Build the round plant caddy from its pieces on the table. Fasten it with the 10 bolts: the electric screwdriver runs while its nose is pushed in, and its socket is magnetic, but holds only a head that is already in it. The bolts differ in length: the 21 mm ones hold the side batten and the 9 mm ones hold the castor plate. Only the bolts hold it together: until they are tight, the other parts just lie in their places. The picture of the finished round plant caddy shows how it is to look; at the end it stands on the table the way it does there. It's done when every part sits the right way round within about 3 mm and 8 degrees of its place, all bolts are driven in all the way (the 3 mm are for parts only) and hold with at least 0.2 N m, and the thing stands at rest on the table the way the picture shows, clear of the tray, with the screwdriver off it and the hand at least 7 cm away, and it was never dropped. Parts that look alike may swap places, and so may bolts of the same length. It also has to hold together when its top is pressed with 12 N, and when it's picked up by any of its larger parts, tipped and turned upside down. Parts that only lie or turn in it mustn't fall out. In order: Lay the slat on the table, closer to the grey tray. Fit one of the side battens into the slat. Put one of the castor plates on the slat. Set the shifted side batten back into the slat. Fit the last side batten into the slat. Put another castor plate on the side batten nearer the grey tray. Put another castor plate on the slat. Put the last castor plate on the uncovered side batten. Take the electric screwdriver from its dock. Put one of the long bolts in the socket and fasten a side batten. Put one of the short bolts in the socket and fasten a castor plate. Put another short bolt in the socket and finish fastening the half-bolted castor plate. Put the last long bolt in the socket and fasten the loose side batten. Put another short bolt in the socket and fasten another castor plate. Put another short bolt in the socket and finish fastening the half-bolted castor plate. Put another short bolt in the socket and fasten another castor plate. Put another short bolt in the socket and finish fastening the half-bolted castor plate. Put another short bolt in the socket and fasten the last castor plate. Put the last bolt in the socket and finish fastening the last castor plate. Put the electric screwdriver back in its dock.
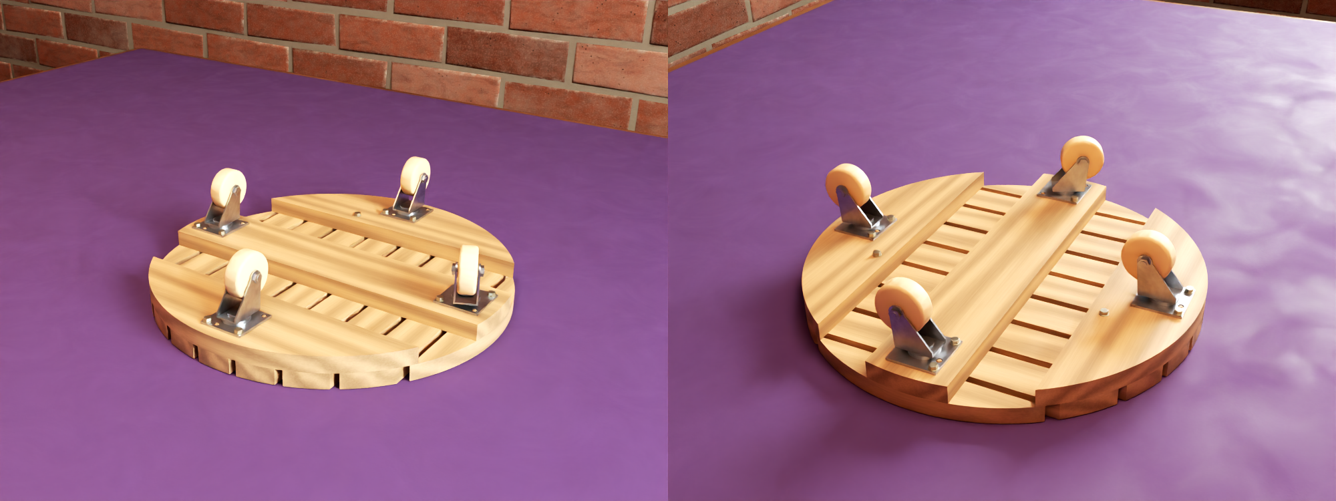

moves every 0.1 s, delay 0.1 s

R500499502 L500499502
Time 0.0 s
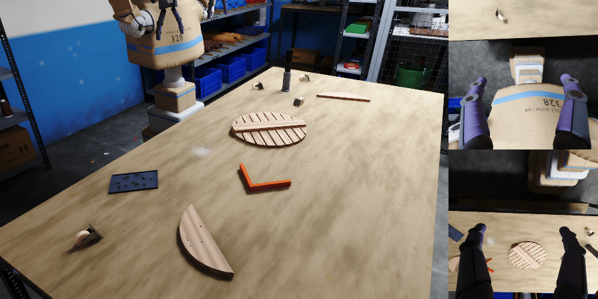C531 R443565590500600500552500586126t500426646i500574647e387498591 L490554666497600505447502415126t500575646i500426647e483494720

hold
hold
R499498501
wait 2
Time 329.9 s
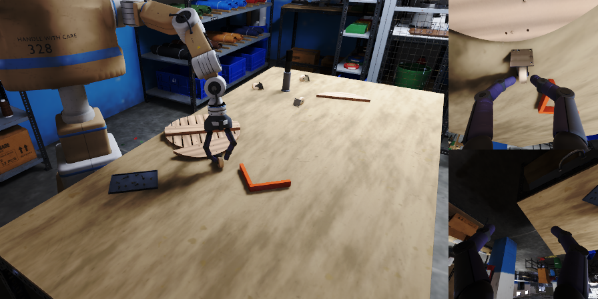C531 R336586423519590462588501547099t500442646i500558647e271510449 L495640475505596474595503531023t500519646i500480646e468546535

Lt500495500
Lt500495500i500505500
Lt500495500i500505500
Lt500495500i500505500
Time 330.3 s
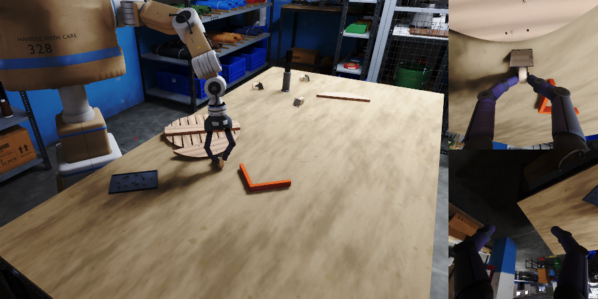C531 R336586423519590462588501547099t500442646i500558647e271510449 L495640475505596474595503531012t500513646i500485646e468546535

Lt500498499i500503499
Lt500490495i500515493
Lt500482490i500527486
Lt500478488i500531482
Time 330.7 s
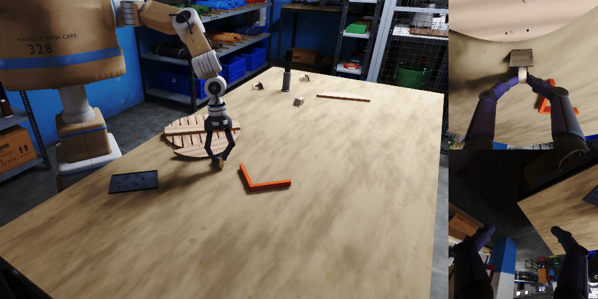C531 R336586423519590462588501547099t500442646i500558647e271510449 L495641475505596474595503531009t500512646i500487646e468546535

hold
hold
hold
hold
hold
hold
hold
hold
hold
hold
hold
hold
hold
hold
hold
hold
hold
hold
hold
Li500531483
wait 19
Lt500480490
hold
hold
hold
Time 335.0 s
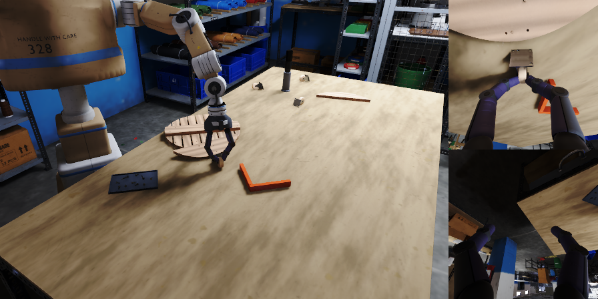C531 R336586423519590462588501547099t500442646i500558647e271510449 L495641475505596474595503531007t500511645i500487646e468546535

hold
hold
hold
hold
hold
hold
hold
hold
hold
hold
hold
hold
hold
hold
hold
hold
hold
hold
hold
hold
hold
hold
hold
hold
hold
hold
Li500531482
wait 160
Li500532481
hold
hold
hold
hold
hold
hold
hold
hold
hold
hold
hold
hold
hold
hold
hold
hold
hold
hold
hold
hold
hold
hold
hold
hold
hold
hold
hold
hold
hold
hold
hold
hold
hold
hold
hold
hold
hold
hold
hold
hold
hold
hold
hold
hold
hold
hold
hold
hold
R500499501i500499500
R503501501500498499500 L498494501
R508505501501495498500t500503500e502502498 L498490501
R514509502501492497500t500508501i500492501 L498486501
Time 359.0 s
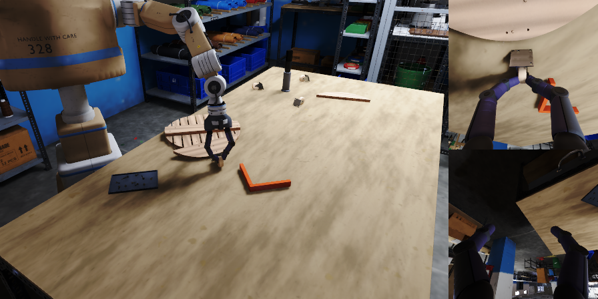C531 R338587423521590462587500549099t500442646i500557647e271511449 L495639475505596474595503531007t500511645i500487646e468546535

R521512502502489496500t500516501i500480501 L495483500499501501500
R527516502503486494500t500526498i500463497 L490483498498504502500
R532519503502483493500t500526496i500463494 L484484496497507504500
R534520504502481492500t500493499i500509499 L477488494496511506500
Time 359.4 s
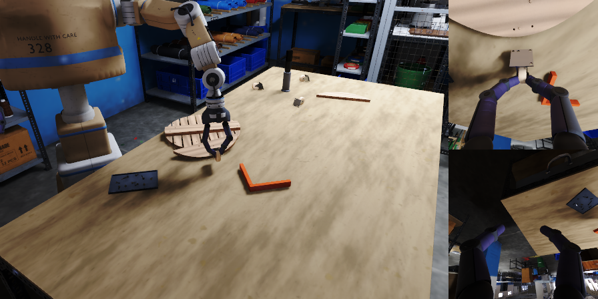C531 R349594424533590471577493564050t500464646i500531646e273515447 L492633473502596471596506527007t500511645i500487646e470541537

R535521505502480491500t500486501i500521501 L471494492495514508500
R536521507501479489500i500522502 L465499488493516510500
R536520509500478487500t500501500i500504500 L461502487491518511500
R535518512500477486500t500503500e507526495 L460501488490519511500
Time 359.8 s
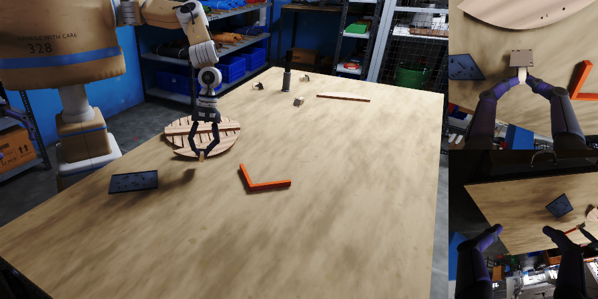C531 R366603427551585486553482583071t500455646i500543647e276526443 L479632468484592465598519505007t500511645i500487646e471541539

R535516515499476485500t500505500i500495500 L459499489489519511500e499514499
R535514517497475482500t500505500i500495500 L458497489487519510500
R534513518497475480500t500505500i500495500e511532498 L459496490487519510500
R534509517496474477500t500505500i500495500 L458490488484519511500
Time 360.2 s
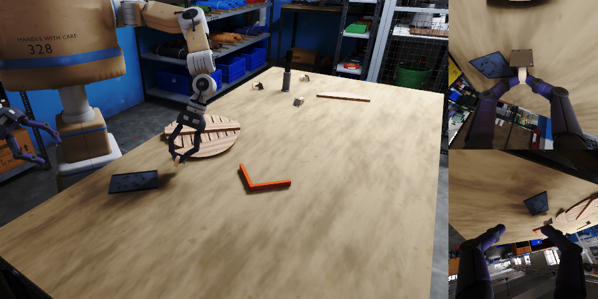C531 R383610434571570507514476596061t500461646i500539647e279539442 L460631462459581458591532472007t500511645i500487646e472546540

R531507515495475476500t500505500i500495500 L459490489483518511500
R529504513494477475500t500505500i500495500 L460487490482518510500t500480490
R526504510494480476500t500505500i500495500 L460486491480518511500e491516494
R522503508494483478500t500501500i500498500 L461483492478517511500
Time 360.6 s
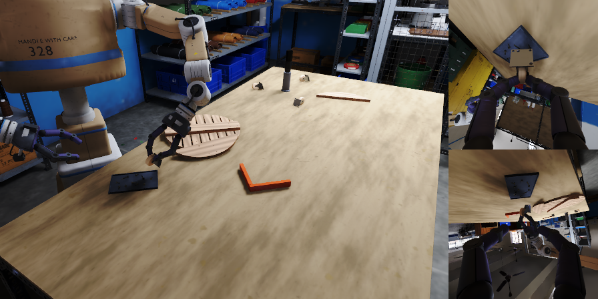C531 R398613441584545532472486595049t500467646i500533647e287552442 L442626457436561454573533440007t500511645i500487646e471552540

R516501506495488482500t500510498i500484497 L464481494476516511500
R509501505497492488500t500519495i500471491 L466481497476515511500
R505499503499495492500t500500501i500501500 L471479498477513511500
Rt500492502i500511503 L475481498479510510500
